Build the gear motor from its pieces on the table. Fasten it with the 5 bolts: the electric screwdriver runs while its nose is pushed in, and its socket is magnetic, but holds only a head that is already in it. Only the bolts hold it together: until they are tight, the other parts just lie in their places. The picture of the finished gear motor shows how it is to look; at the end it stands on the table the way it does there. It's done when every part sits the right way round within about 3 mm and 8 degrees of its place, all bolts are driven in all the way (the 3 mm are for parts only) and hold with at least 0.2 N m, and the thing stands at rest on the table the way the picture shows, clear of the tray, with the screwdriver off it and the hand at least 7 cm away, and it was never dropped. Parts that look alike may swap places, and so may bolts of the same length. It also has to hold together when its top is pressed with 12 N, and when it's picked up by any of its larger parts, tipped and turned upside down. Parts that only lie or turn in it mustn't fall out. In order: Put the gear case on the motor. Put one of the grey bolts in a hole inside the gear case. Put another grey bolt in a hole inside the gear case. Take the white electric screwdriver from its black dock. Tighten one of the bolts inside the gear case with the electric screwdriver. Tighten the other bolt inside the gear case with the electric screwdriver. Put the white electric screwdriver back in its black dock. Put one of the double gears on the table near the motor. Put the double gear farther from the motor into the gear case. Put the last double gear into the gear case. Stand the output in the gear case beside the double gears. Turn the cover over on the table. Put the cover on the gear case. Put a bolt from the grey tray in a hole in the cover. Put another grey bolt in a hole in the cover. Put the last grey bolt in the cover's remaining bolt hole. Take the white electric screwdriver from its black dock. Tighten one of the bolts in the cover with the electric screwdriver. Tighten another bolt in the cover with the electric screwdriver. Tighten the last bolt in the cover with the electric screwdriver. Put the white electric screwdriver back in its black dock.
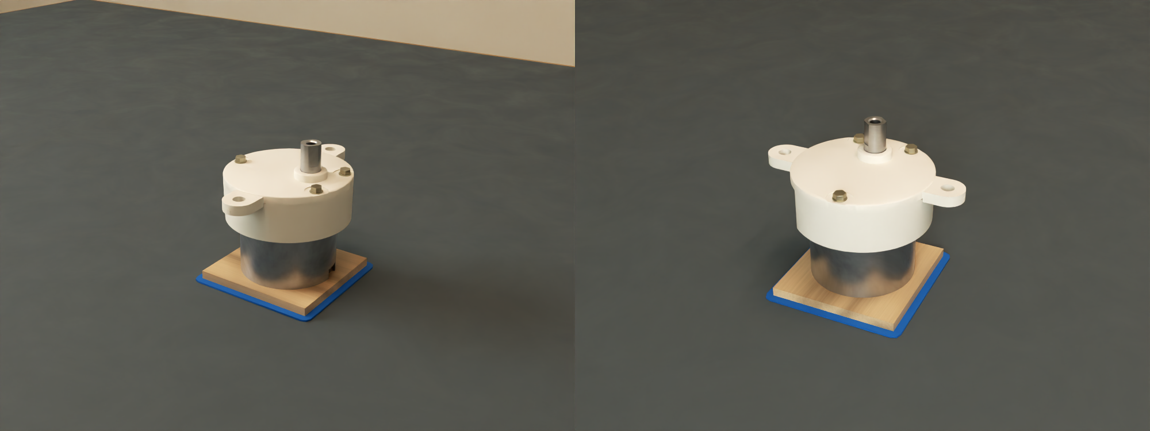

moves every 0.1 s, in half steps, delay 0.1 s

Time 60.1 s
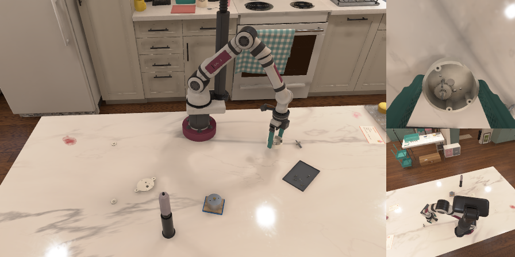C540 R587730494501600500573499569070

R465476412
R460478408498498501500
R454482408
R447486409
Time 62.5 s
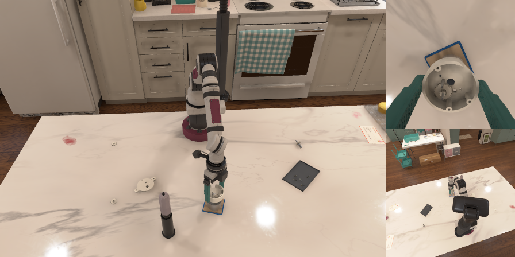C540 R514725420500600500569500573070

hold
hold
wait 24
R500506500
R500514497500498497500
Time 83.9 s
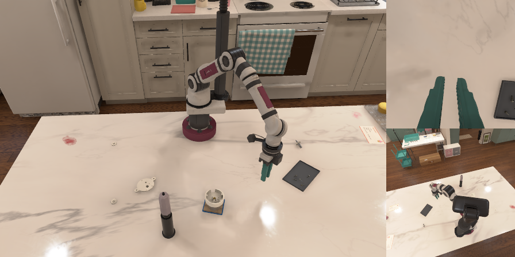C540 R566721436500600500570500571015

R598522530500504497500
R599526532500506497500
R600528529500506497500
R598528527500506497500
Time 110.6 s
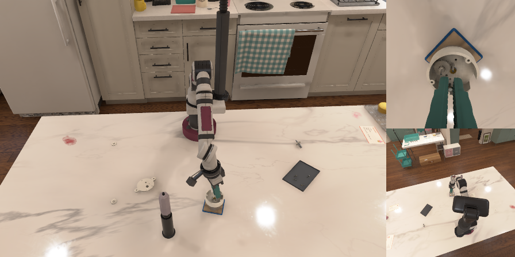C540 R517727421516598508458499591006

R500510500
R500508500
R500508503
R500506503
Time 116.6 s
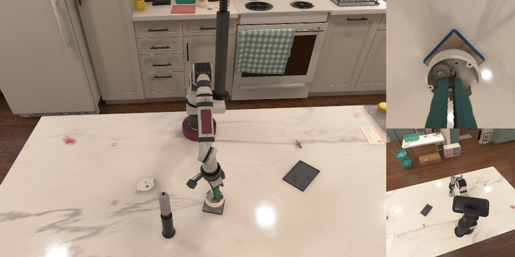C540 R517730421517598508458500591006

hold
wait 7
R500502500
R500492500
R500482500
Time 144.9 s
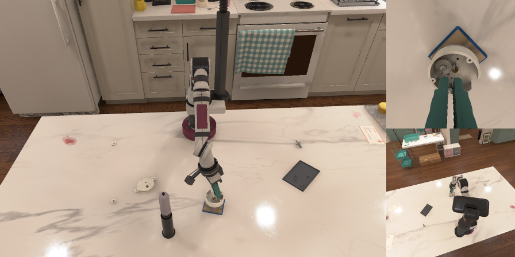C540 R517728421524597505457506590006

R502508499506500495500
R500502500
hold
hold
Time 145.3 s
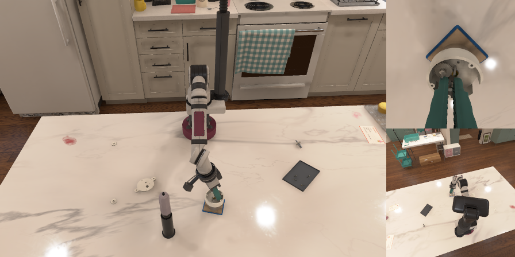C540 R517730421527596510457503590006

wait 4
R498502501
R497502503
hold
hold
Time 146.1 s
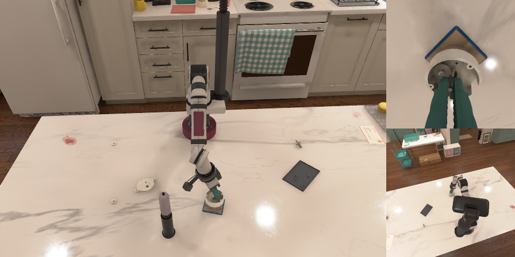C540 R517730421527596509457503590006

R500504500
R500506500
R500508500
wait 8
R500504500
R500500500
R500496500
R503496500
hold
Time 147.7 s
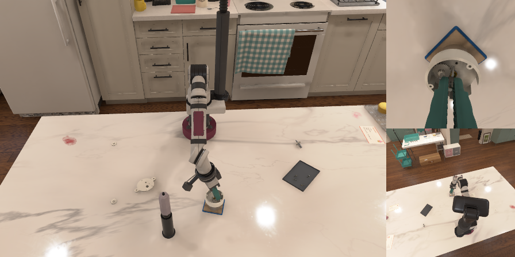C540 R517730421527596509457503590006

hold
R500502500
R500506500
R500508500
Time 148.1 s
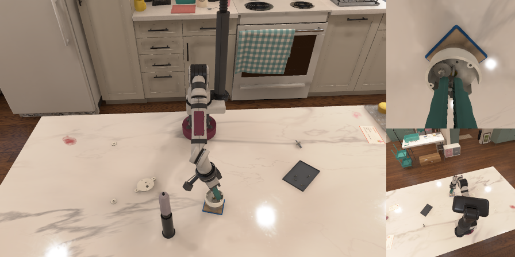C540 R517730421527596509457503590006

R500506500
R500508500
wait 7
R500504500
R500500500
R499496498
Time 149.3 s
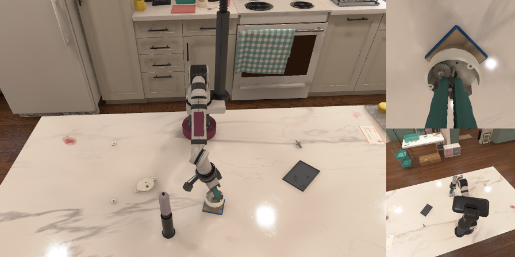C540 R517730421527596509457503590006

hold
R499496498
hold
R500500500
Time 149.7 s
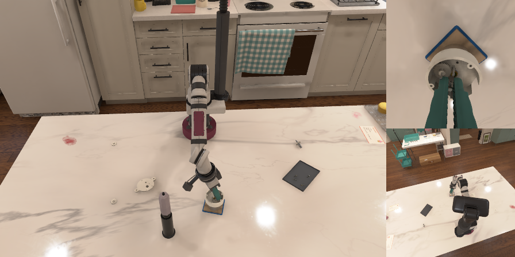C540 R517730421527596509457503590006

R500504500
R500508500
hold
R498508501
hold
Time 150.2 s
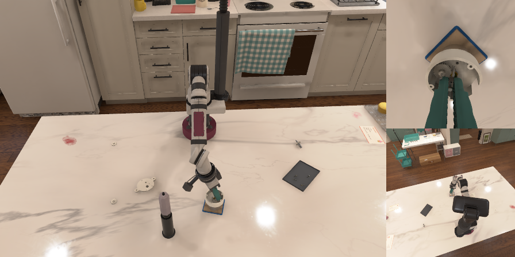C540 R517730421527596510457503590006

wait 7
R500504500
R500500500
R500498500
R501498502
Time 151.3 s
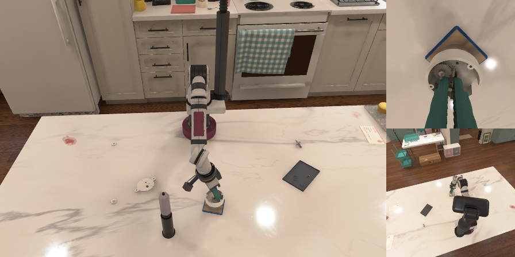C540 R517730421527596509457503590006

hold
hold
R500504500
R499506498
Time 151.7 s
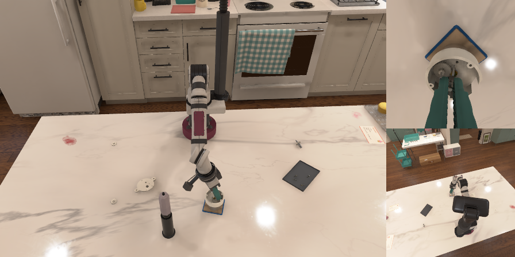C540 R517730421527596509457503590006

R499506498
hold
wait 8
R499498498
R500490500
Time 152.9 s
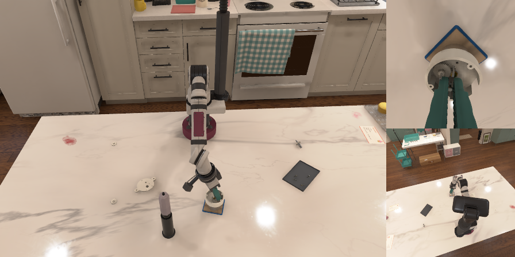C540 R517730421528596510457503590006

R498482501
R498478501
R497482500
hold
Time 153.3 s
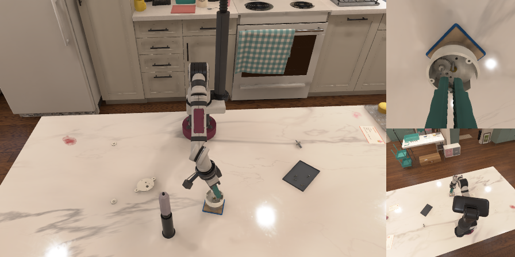C540 R517727421527596509457503590006

hold
hold
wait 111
R500494500
R501486502
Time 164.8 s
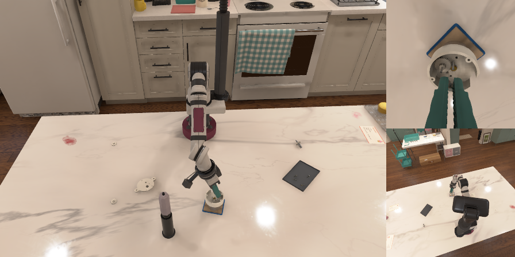C540 R517726421527596509457503590006

R507476502502504499500
R515466506505512496500
R527466511510522494500
R541474518515534490500
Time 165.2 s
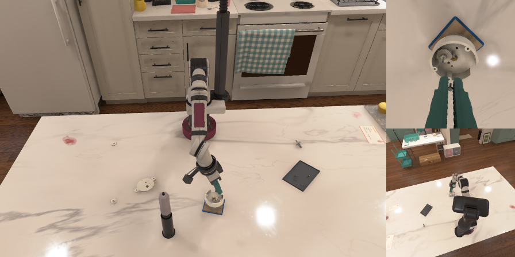C540 R519721422529595509463502593006

R552484522521542488500
R559490524524548485500
R562494524528550484500
R563496523530552486500
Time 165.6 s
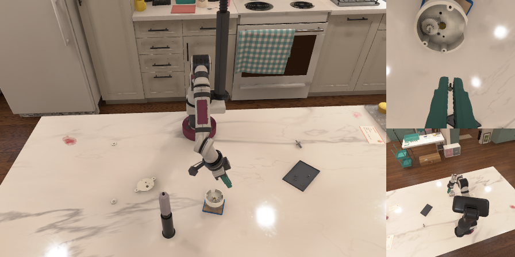C540 R530718426540591513492490599006

R563498523533550486500
R563498526533550486500
R564500527535548486500
R566498526538548489500
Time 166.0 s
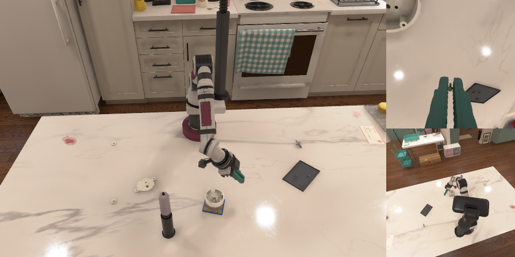C540 R543717431553583515525467591006

R563498526541546489500
R560500525541546489500
R557502525542544491500
R559504524543542493500
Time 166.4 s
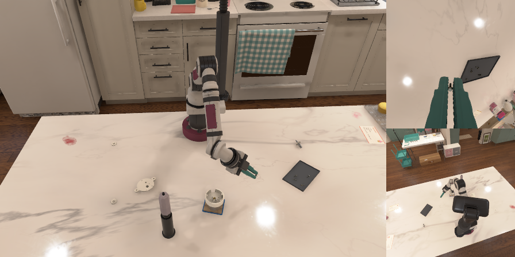C540 R555717436564574518548442566006

R559504524546542493500
R559504524546540493500
R559506524547540494500
R558508522546538496500
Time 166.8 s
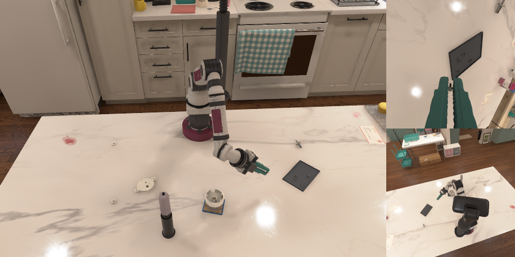C540 R567718441573565521559425529006

R558510522549538496500
R559510524550536497500
R562510524551536499500
R563510526551534499500
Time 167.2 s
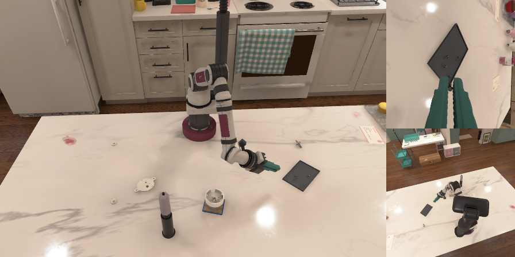C540 R579720446579557522560421486006

R563510526551534499500
R560510525551532502500
R562514524551532502500
R563518526552532500500
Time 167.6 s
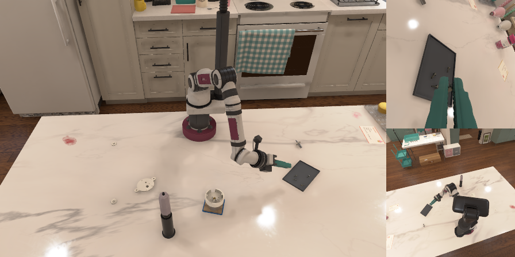C540 R592722451584549523553435446006

R563520526554532502500
R563520526554530502500
R563520526552528503500
R560522525552528503500
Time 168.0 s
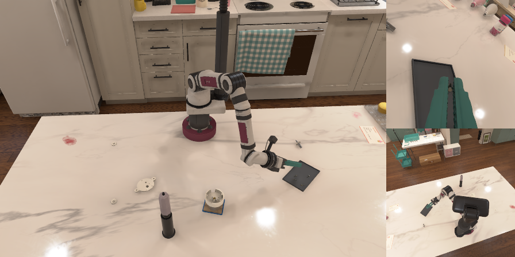C540 R605726456588542522539462416006

R553524523549526503500
R544526521541522502500
R534528516530516501500
R522534510520512502500
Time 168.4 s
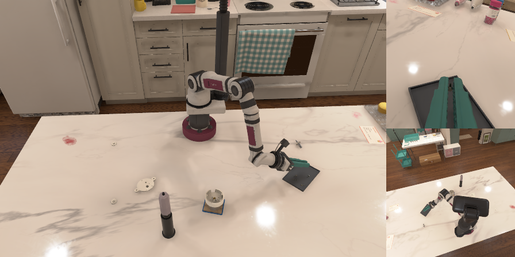C540 R615731461590538520524492403006

R512538505511506501500
R504536502
R500526500
R497516500
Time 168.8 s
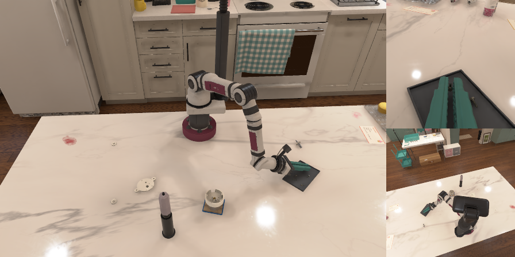C540 R618738462591537519521499402006

hold
hold
hold
hold
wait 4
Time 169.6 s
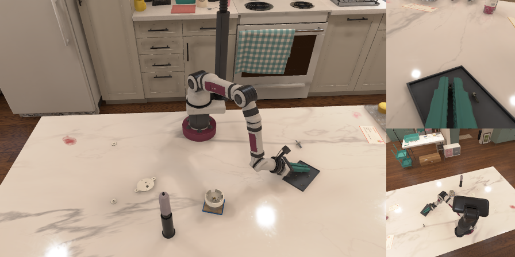C540 R617739462591537519521499402006

R502500499500500500514
R500500500500500500509
hold
R500500500
hold
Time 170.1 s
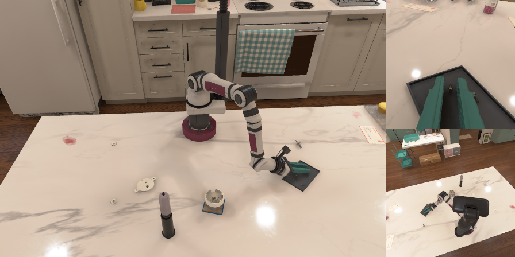C540 R617739462591537519521499402015

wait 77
R499500498500500500496
R495502497
R493504498501500502500
R497504500
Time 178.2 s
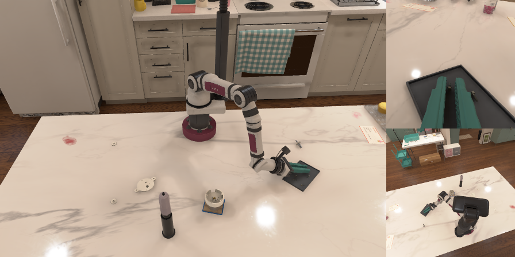C540 R617739462591537519521499402011

R500504500
hold
hold
hold
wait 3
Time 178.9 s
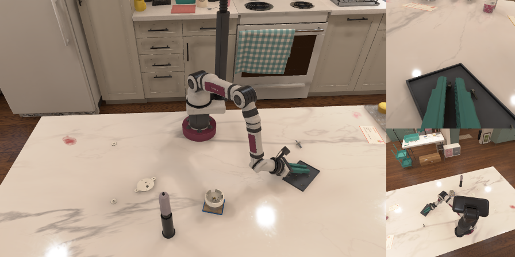C540 R617740462591537519521500402011

hold
R500502500498500501489
hold
hold
hold
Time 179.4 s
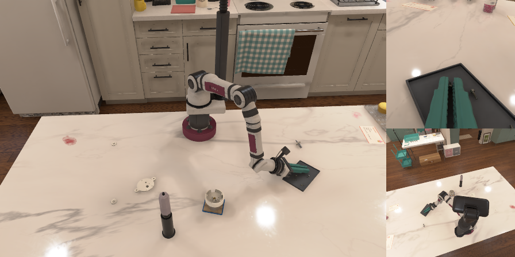C540 R617740462591537519521499402006

hold
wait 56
R501498502
R501488502
R497474500497498500500
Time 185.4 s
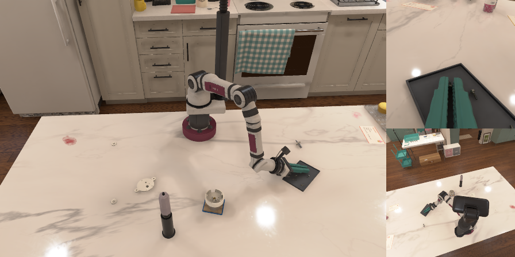C540 R617740462591538519521499402006

R483462496489494499500
R471458490476488499500
R459460485465480498500
R449468480456474497500
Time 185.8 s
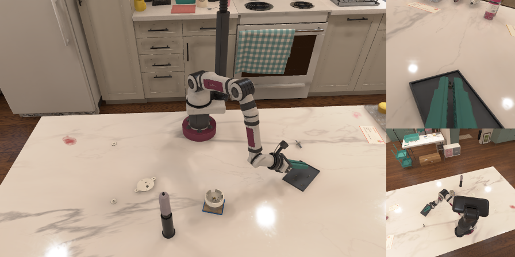C540 R613732460590540519526488404006

R441474476451472497500
R437478474448470497500
R438480476448468497500
R438484476446466498500
